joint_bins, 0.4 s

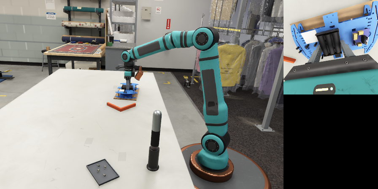R joints 44 10 102 0 68 149, 546 -467 60, -2 1 -100, -22 -98 0, 60. Base. Camera 688 991 534, -16 -93 -34, -99 15 5

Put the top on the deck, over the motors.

129 127 129 128 128 127 117 128 128 128
